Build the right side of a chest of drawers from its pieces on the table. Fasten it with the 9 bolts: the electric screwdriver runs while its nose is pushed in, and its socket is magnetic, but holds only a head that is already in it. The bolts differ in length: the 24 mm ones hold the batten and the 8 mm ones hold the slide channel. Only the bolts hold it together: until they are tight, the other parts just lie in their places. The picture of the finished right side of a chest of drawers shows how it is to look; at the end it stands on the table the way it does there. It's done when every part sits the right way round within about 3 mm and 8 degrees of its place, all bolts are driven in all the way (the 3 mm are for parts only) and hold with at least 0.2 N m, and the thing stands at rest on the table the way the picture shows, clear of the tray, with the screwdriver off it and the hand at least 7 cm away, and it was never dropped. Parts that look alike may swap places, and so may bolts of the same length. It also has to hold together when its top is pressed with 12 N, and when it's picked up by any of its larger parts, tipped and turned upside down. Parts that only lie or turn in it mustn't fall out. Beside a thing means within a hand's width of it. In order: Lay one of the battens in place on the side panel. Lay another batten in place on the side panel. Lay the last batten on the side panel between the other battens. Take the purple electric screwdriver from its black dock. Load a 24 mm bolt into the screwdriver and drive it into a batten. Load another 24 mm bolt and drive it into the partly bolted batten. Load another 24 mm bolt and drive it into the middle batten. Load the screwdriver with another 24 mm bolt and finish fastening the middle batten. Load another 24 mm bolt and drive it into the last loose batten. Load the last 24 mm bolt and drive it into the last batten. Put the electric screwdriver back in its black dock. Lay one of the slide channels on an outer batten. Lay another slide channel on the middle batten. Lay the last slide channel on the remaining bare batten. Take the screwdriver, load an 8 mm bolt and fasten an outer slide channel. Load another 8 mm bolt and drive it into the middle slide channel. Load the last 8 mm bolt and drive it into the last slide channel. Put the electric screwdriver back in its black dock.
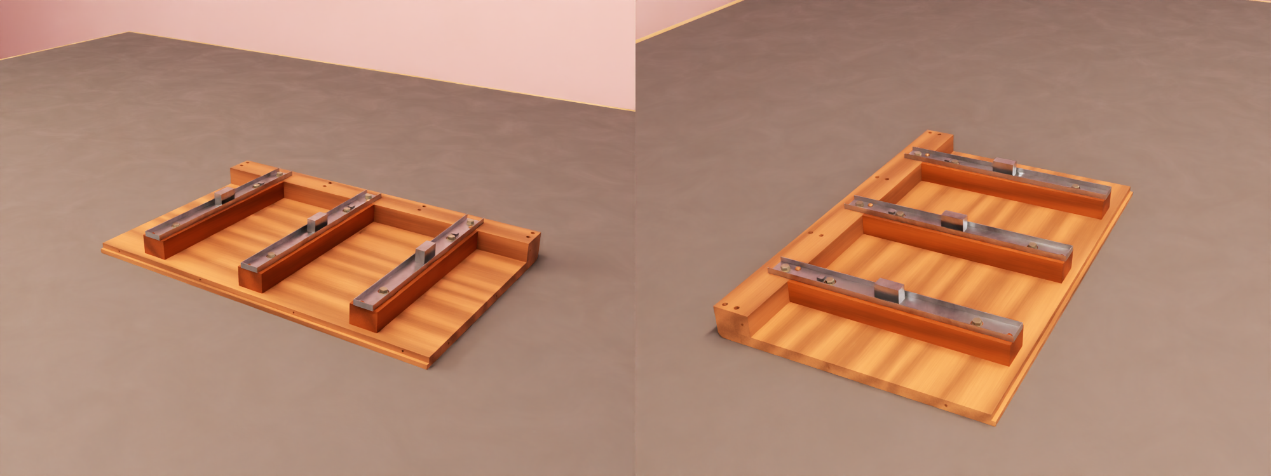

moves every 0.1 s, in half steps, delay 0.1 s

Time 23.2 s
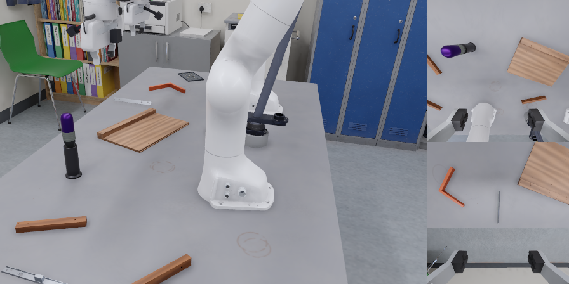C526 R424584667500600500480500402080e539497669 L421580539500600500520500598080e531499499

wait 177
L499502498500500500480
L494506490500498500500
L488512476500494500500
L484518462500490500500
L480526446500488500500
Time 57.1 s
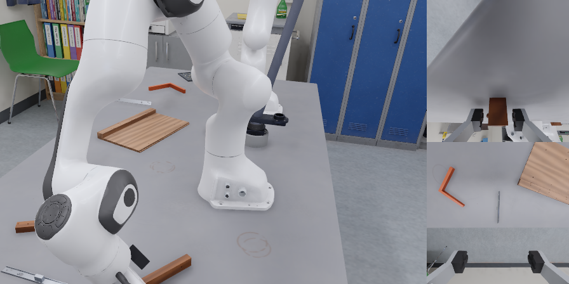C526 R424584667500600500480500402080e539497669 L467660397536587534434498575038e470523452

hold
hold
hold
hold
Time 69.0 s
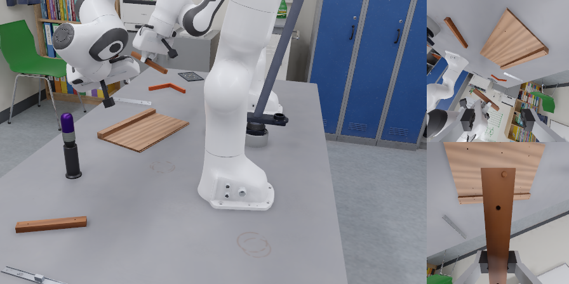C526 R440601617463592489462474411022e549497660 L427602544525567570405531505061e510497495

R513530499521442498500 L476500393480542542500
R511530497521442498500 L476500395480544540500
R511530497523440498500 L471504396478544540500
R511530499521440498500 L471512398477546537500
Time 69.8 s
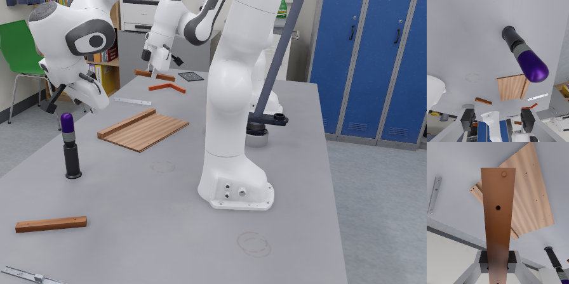C526 R445614616475596492549506413022e539497662 L415605501513593535423487563061e512497492

R513528498516440496500 L477556412477544521500
R513530498516438496500 L479568421479540517500
R513530499514438496500 L477576427479538515500
R515528498513438498500 L481578434482534513500
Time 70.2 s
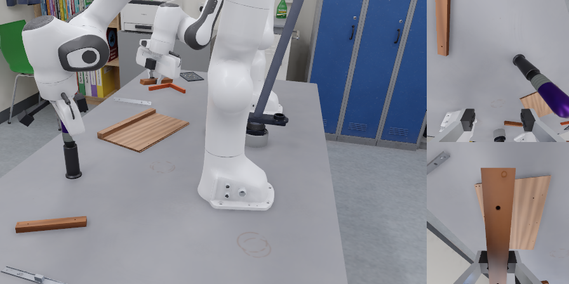C526 R448621615481598494583513445022e534498661 L410616482507598518450488586061e502497491

R515528500514438496500 L484578439482530512500
R515528500512438495500 L488570447485526508500
R511528499510440494500 L491562458488520507500
R511528497510438494500 L492544471490514506500
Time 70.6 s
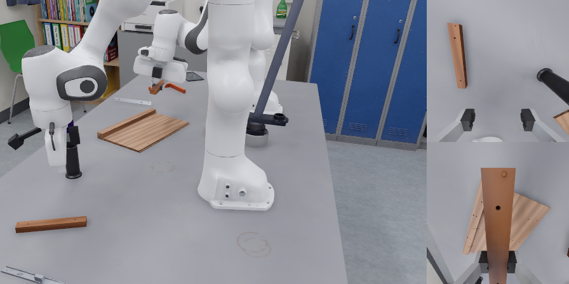C526 R451627615486599496599513490022e530499660 L407632469503600505472496596061e487501489

R511528499510438494500 L493530481493510504500
R511528499508438494500 L494514490
R513528499506438493500 L497506495
R513528499506438493500
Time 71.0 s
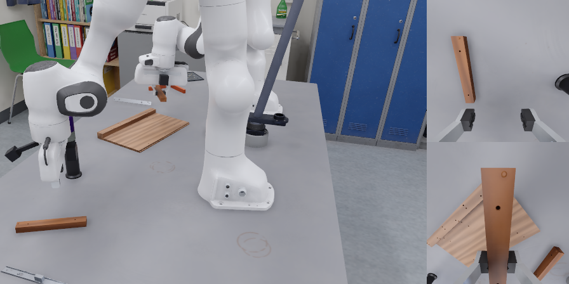C526 R453633615492600498593508537022e525501659 L406638465500600500479500598061e480503488

R511528499505440495500
R511534497504446495500
R511540497502456494500
R509544498501466496500
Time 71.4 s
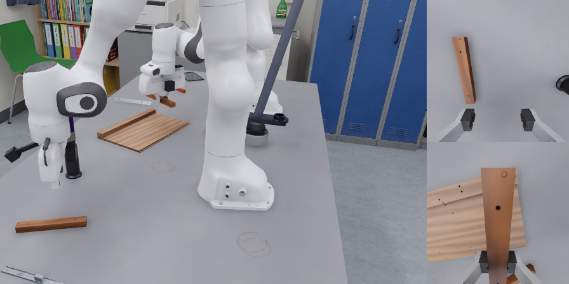C526 R456639614497600499568502574022e519503659 L406638464500600500479500598061e480503488

R504544501501476498500
R502542501501488498500
R500536500
R498526499
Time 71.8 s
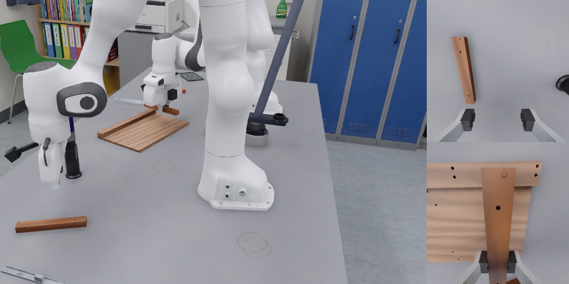C526 R457649614500600500552500585022e509507658 L406638464500600500479500598061e480503488

R498516499
R499508498
R501502498500498500500
R500500500
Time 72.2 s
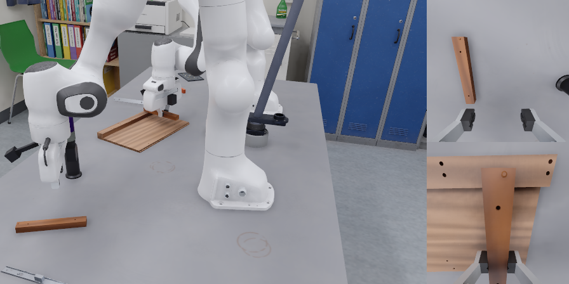C526 R457653614500600500552500585022e506510656 L406638464500600500479500598061e480503488

hold
hold
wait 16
R502500499
R509502496499498502500
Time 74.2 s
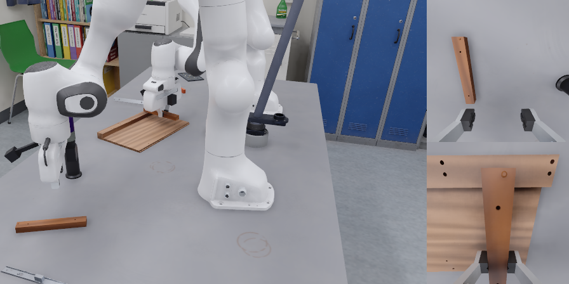C526 R457653614500600500552500586022e506510657 L406639464500600500479500598061e480503488

R512506493
R514510494
R512514495
R507516496
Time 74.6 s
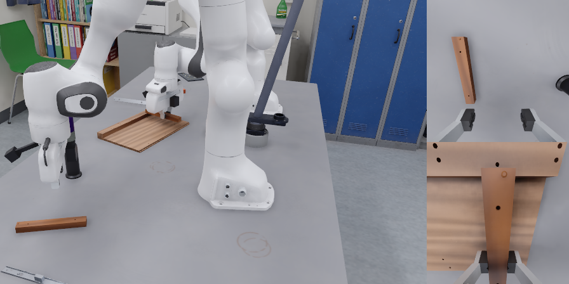C526 R459655613499600500551501586022e505511655 L406638464500600500479500598061e480503488

R505516497
R500514500
R500510500
R500508500
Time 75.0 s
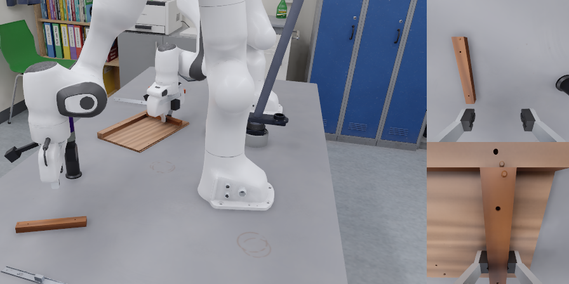C526 R460658613500600500551501586022e503512653 L406638464500600500479500598061e480503488

R499506502
R499508502
R500508500
R500506500
